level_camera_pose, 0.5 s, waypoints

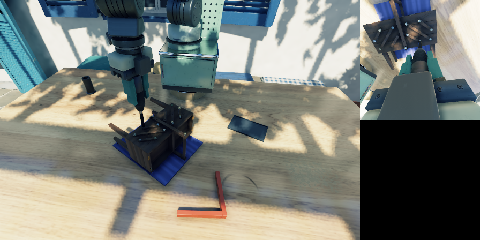R -111 260 392, 0 100 -1, -60 -1 -80, 32. Camera 502, 1 66 75, 100 -1 0
R472565348500600499440499420032

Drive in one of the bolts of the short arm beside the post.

R472566348500600500440500420022
